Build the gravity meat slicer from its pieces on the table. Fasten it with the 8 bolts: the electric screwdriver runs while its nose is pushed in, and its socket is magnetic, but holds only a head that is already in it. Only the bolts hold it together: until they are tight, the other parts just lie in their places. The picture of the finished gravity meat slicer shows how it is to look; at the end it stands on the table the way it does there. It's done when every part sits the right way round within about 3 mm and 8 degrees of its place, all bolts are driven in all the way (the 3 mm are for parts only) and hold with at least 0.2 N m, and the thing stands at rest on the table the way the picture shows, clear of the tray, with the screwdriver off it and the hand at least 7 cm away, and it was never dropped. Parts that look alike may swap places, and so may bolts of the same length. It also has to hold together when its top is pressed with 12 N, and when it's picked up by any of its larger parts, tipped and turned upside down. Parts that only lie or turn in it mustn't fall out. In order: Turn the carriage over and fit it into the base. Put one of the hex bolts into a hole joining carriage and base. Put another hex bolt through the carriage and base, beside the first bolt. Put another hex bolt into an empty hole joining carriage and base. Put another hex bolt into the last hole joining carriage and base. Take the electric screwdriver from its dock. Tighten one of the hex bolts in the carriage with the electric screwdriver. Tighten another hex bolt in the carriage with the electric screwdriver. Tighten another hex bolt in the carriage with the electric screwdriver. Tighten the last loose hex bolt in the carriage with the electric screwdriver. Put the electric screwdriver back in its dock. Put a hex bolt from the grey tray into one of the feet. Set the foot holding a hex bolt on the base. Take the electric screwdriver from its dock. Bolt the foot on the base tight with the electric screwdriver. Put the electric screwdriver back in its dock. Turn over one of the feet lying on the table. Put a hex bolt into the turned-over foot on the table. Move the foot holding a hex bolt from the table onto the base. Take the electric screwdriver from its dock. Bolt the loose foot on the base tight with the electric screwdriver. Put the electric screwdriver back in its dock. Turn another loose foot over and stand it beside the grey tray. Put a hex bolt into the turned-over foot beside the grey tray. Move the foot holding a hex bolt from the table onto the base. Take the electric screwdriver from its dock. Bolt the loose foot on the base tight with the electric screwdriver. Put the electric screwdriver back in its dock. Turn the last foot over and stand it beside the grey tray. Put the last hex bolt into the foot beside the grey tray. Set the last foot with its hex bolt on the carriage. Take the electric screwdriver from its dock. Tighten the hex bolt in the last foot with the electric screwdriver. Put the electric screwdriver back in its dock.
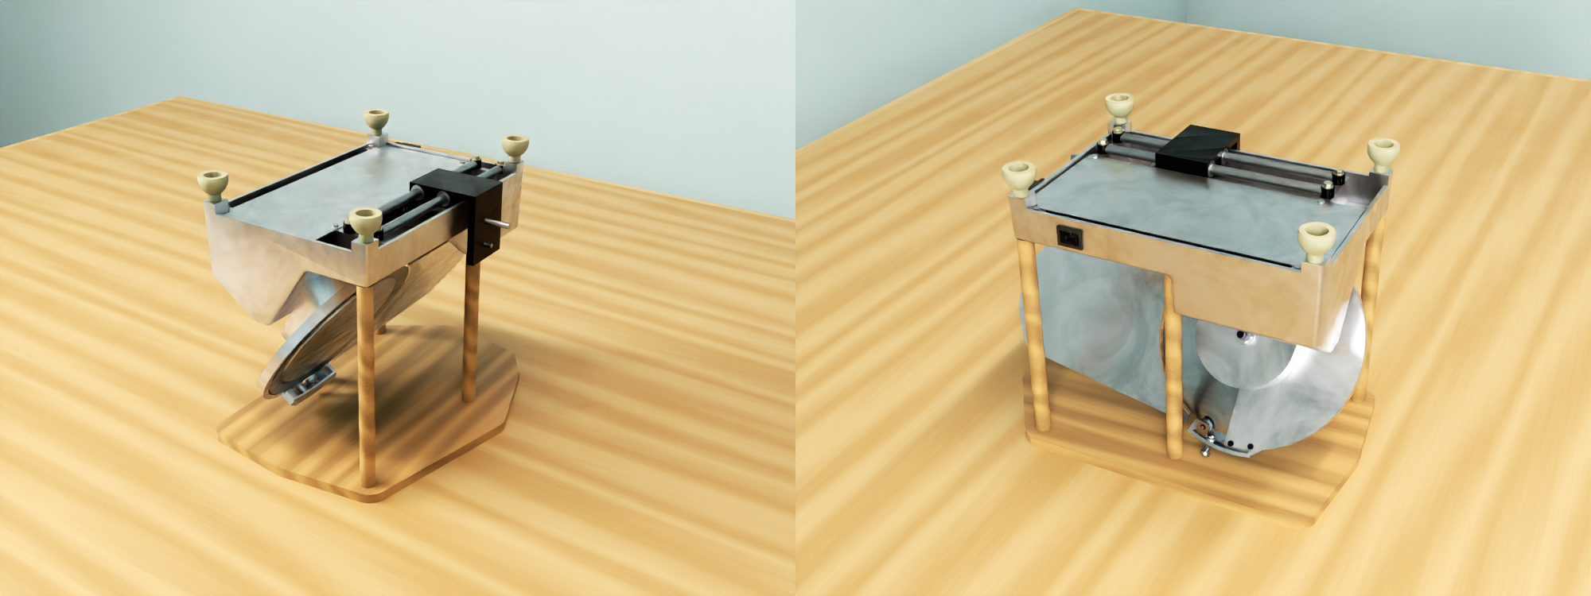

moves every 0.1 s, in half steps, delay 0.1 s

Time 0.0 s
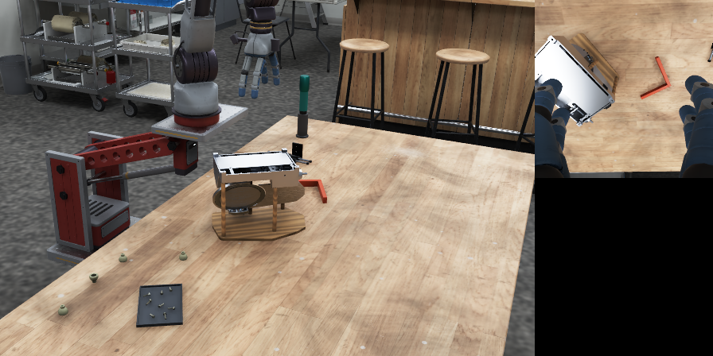C524 R497624680500600500541500591126t518426647i518574647m482574647r482426647e456535761

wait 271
B500498500
B500491500
B500482500
B500471500
B500462500
B500452500
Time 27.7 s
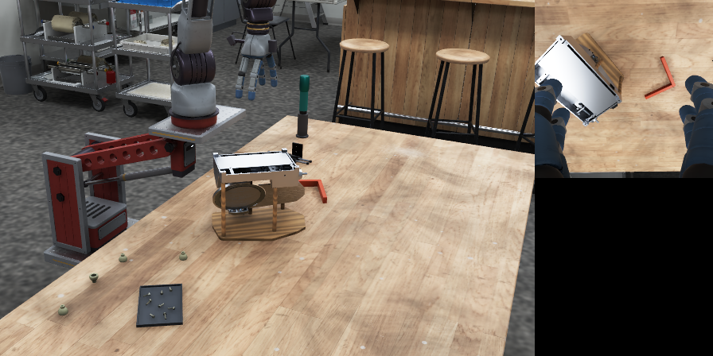C524 R494624673500600500541500591126t518426647i518574647m482574647r482426647e452535752

B500445501
B500438501
B499434501
B499429500
B500427500
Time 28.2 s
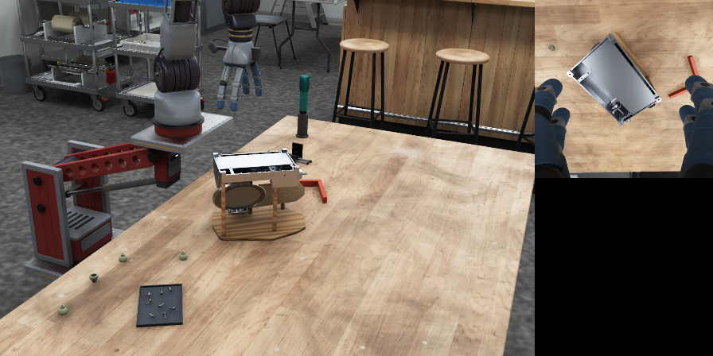C524 R483624649500600500541500591126t518426647i518574647m482574647r482426647e442535730

B500425500
B499426501
B499428501
B500431501
B500435500
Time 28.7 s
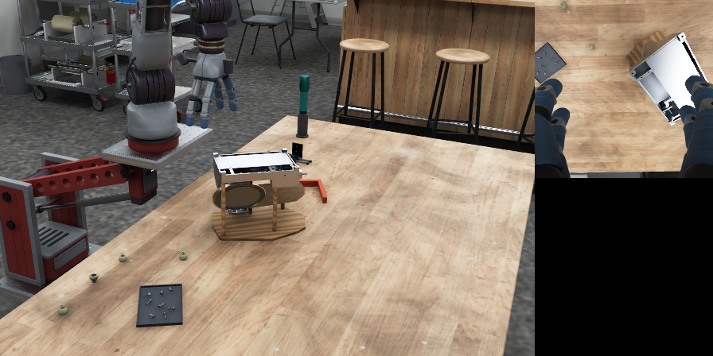C524 R466624612500600500541500591126t518426647i518574647m482574647r482426647e424535690

B500441500
B499448500
B499456500
B500465500
B500475500
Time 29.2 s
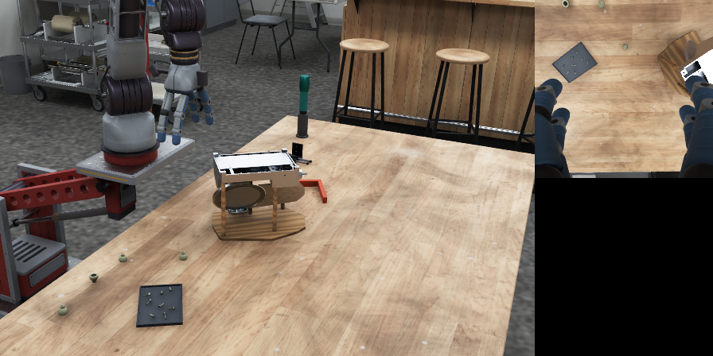C524 R455624587500600500541500591126t518426647i518574647m482574647r482426647e413535667

B500485500
hold
hold
hold
hold
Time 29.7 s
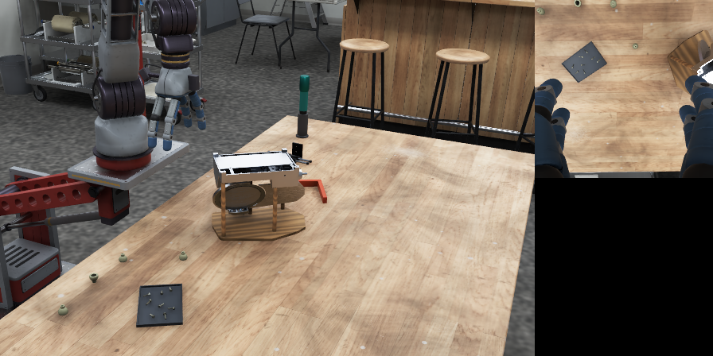C524 R453624583500600500541500591126t518426647i518574647m482574647r482426647e412535663

hold
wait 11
R502502504
R505504512500504500500
R512510527500508500500t500503500i500497500m500497500r500503500
R519516542500510500500t500507500i500493500m500493500r500507500
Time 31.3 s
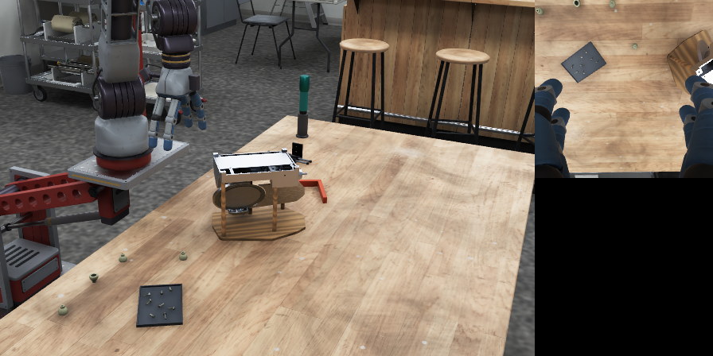C524 R453624584500600500541500591126t518426647i518574647m482574647r482426647e412535664

R527520560500514500500t500510500i500490500m500490500r500510500
R534524577500520500500t500511500i500490500m500490500r500510500
R539530589500522500500t500509500i500490500m500490500r500510500
R541536594500524500500t500507500i500489500m500489500r500511500
R541538595500524500500t500505500i500489500m500489500r500511500
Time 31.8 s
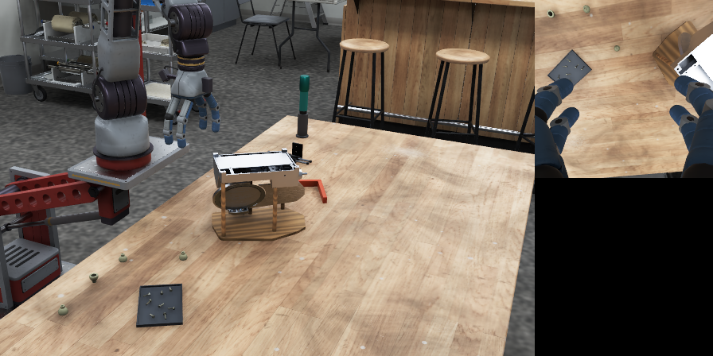C524 R461631602499600500555501583103t518441647i518559647m482559647r482441647e411532674

R541538595500524498500t500505500i500489500m500489500r500511500
R541538595502524498500t500506500i500489499m500489499r500511499
R541536595502524498500t500507499i500489494m500489494r500511494
R543536596502524500500t500508500i500489490m500489490r500511490
R540536597500524500500t500509498i500489487m500489487r500511487
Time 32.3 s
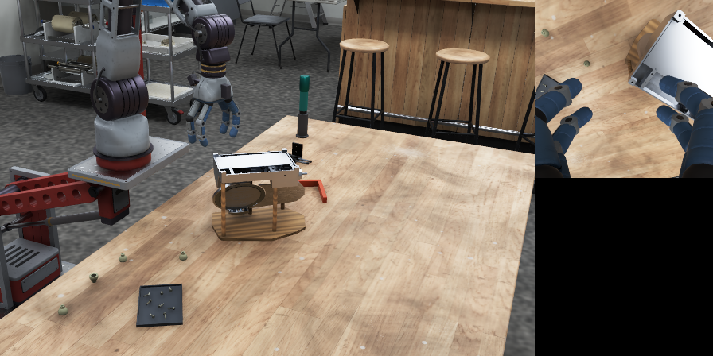C524 R472640626500600499572501569075t518450647i518542644m482542644r482458644e410531682

R540538597502524500500t500509494i500496493m500496493r500504493
R540538597502524498500t500509491i500496493m500496493r500504493
R543540596502524498500t500509489
R543536594500524498500t500504494
R543534594500524498500t500503496
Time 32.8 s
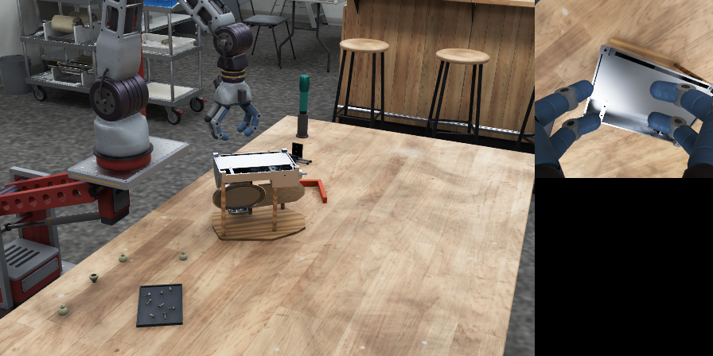C524 R482650651500600499585501553051t518465636i518532631m482532631r482468631e414532685

R541534595502524498500t500502496
R536536597502524500500t500503499i500498499m500498499r500502499
R536536597502524500500t500503501i500494498m500494498r500506498
R540534597502524498500t500505501i500490497m500490497r500510497
R540536597502524498500t500500497i500502500m500502500r500498500
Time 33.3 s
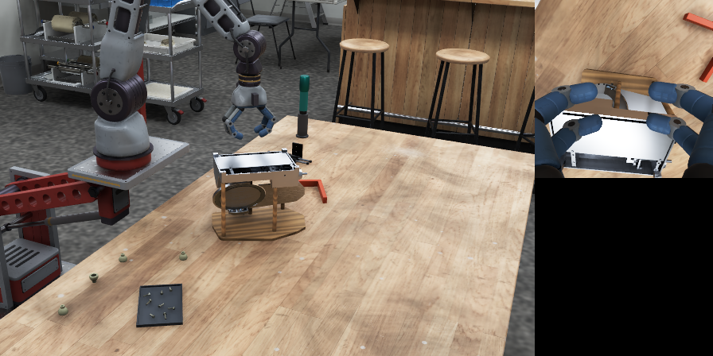C524 R492659675499600499594501533045t518468634i518529630m482529630r482471630e424533689

R540536597502524498500
R541538595502524500500
R541536594502524500500i500503501m500503501r500497501
R541536594500524500500
R541534592500524498500
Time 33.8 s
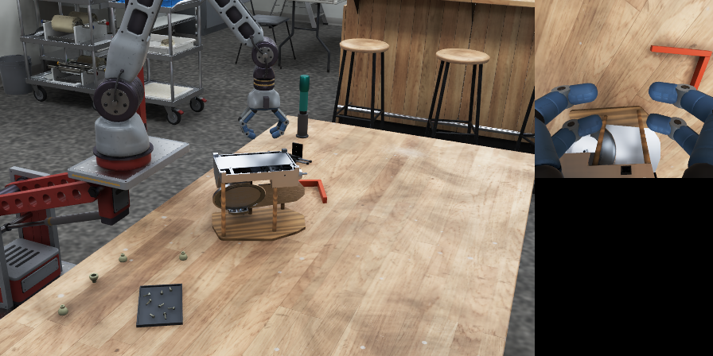C524 R501667697499600500599501515048t518468631i518532630m482532630r482468630e435537695

R541536592502524498500
R541536592502524498500
R542536598502524500500
R542536598502522500500
R539536595502522500500
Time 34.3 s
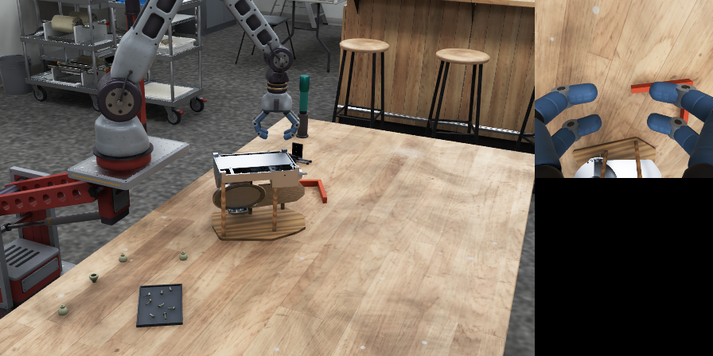C524 R511676721500600499600500494048t518468631i518532631m482532631r482468631e449544706

R537536593500524498500
R537536595500524498500
R539536595502524498500
R539534595502524500500
R539534593502524500500
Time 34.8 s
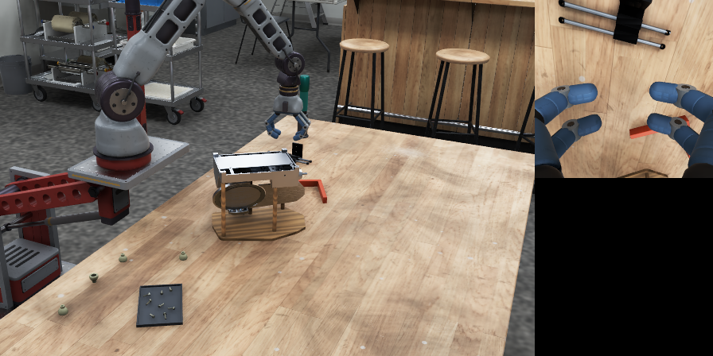C524 R522686748500600500596500471048t518468631i518532631m482532631r482468631e462557723

R539534591500524500500
R538534581500520498500
R531528571500518498500
R522522554502514498500
R515514537
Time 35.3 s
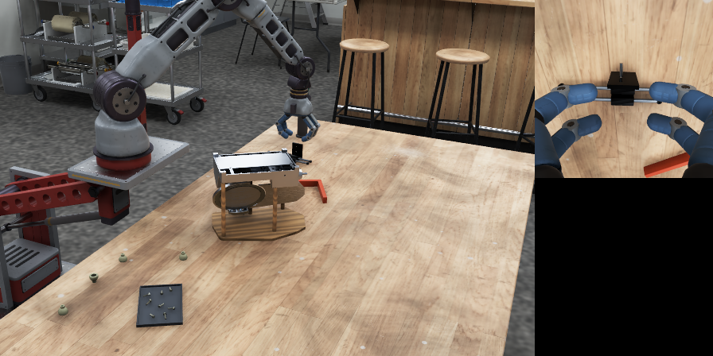C524 R530694767500600499589500455048t518468631i518532631m482532631r482468631e468568733

R510508521502504500500
hold
R502502502
hold
hold
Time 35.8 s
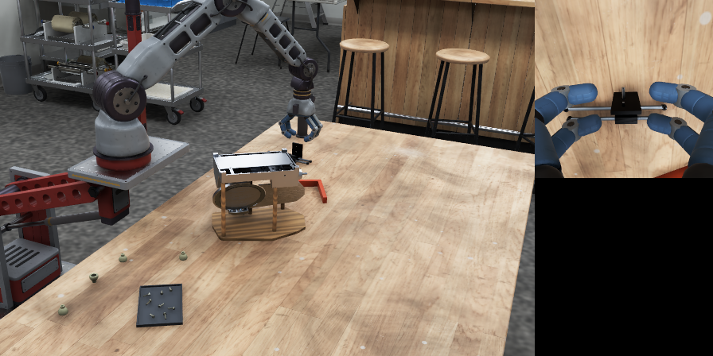C524 R532696772500600500587500451048t518468631i518532631m482532631r482468631e470572736

hold
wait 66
R500502500
R500506498
R500518496498500500500
R500532496
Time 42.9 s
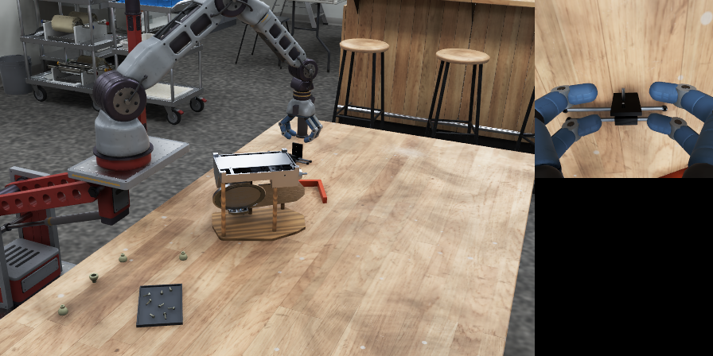C524 R532697772500600500587500451048t518468631i518532631m482532631r482468631e470573736

R500544496
R500548498
R500548500
R502542500
R502530500
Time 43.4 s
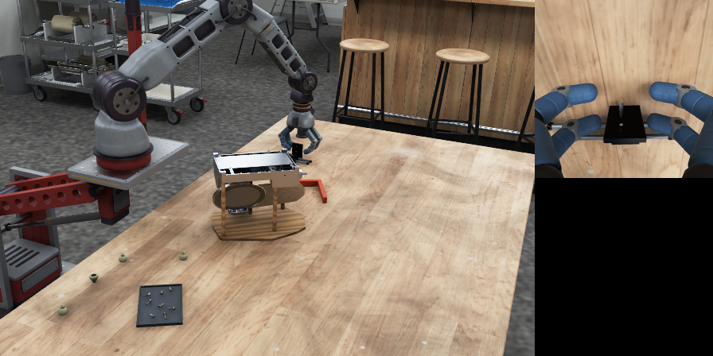C524 R532708772500600499587500451048t518468631i518532631m482532631r482468631e474578738

R500516500
R500506502
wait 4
Rt500501500i500498500m500498500r500502500
Rt500505500i500495500m500495500r500505500
hold
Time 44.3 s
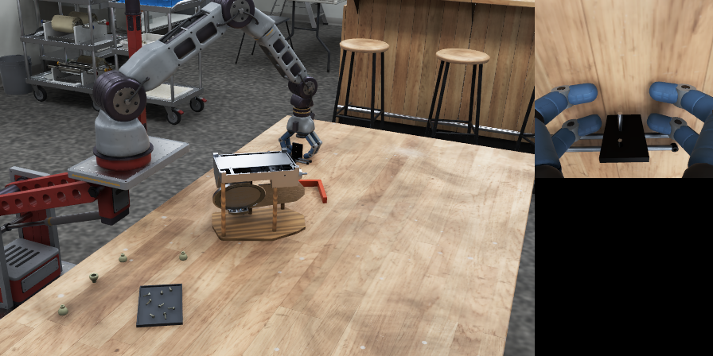C524 R533711772500600499587500451047t518468631i518531631m482531631r482469631e475581739

Ri500495500m500495500r500505500
Rt500504500i500495500m500495500r500505500
Rt500504500i500495500m500495500r500505500
Ri500495500m500498500r500499500
Rt500503500i500495500m500501500r500499500
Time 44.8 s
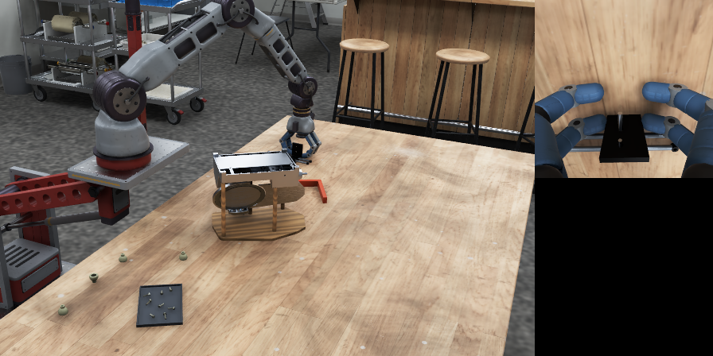C524 R533711772500600499587500451034t518475631i518525631m482526631r482474631e475581739

Ri500495500
Rt500503500i500495500
Rt500503500i500495500
Rt500503500i500495500
Rt500503500i500495500
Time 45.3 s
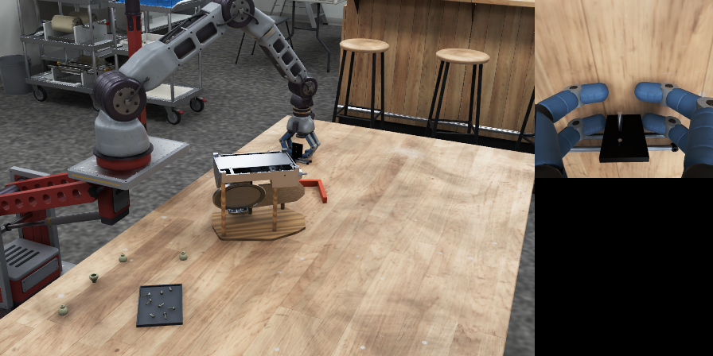C524 R533711772500600499587500451023t518479631i518517630m482527631r482473631e475581739

Ri500495500
Rt500502500i500495500m500499500
Rt500502500i500495500
Rt500502500i500495500
Rt500502500i500495500
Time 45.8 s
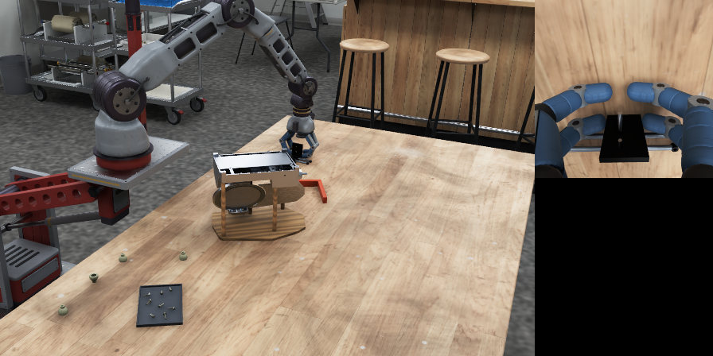C524 R533711772500600499587500451011t518483631i518510631m482526631r482473631e475581739

Rt500502500i500495500
Rt500503500
hold
Rt500503500
hold
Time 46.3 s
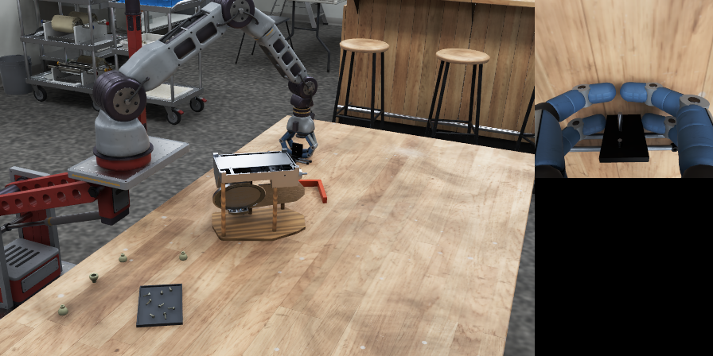C524 R533711772500600499587500451001t518487631i518504631m482526631r482473631e475581739

Rt500502500
Rt500503500
hold
Rt500502500
Rt500502500
Rt500502500
Rt500502500
Rt500503500
Rt500503499
Rt500503499
Rt500503499
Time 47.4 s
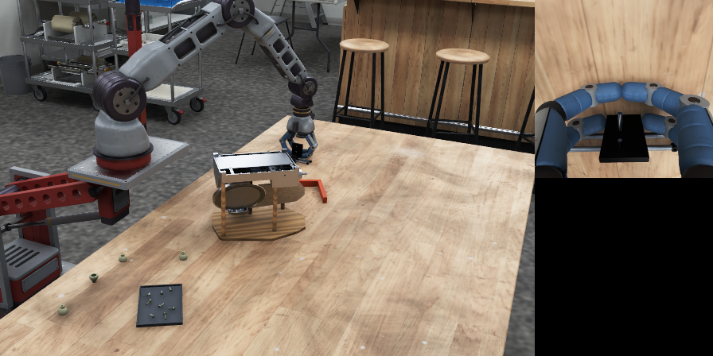C524 R533711772500600499587500451000t518493632i518506631m482526631r482473631e475581739

Rt500503499
Rt500503499
Rt500498499r500501500
Rt500500498i500495497m500495498r500505498
Rt500503496i500492495m500492497r500508497
Rt500506496i500490494m500489496r500510496
Rm500490496
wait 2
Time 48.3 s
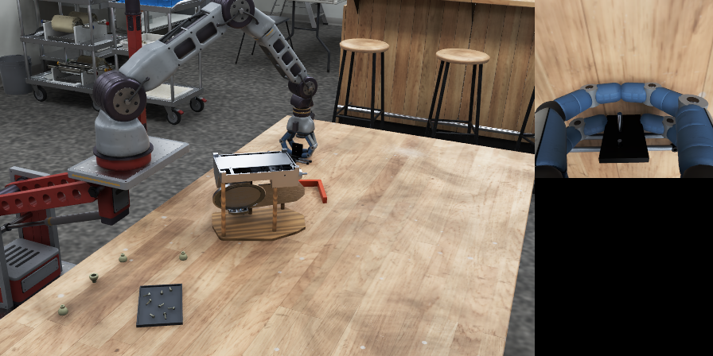C524 R533711772500600500587500451000t518492630i518503630m482524630r482475630e475581739

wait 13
R498498498
R498492498
R496484496
R495476492
R493472487
R491472483500502500500
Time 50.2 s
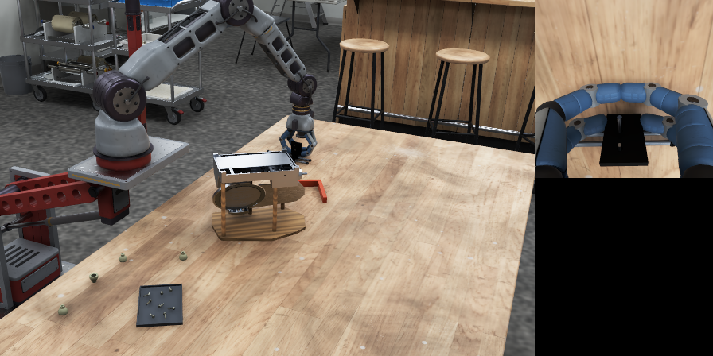C524 R532707770500600500587500451000t518492630i518503630m482524630r482475630e473577737

R489474481
R488476479
R486482477
R484484475
R486486475
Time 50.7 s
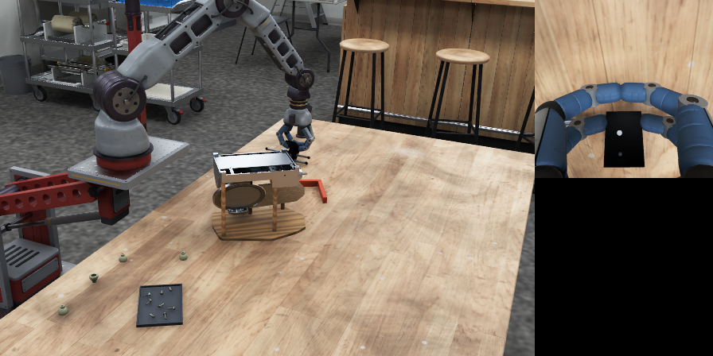C524 R529702765500600500587500451000t518492630i518503630m482524630r482475630e470571733

R490484479
R495480488
R496472494
R498472498
R500478500
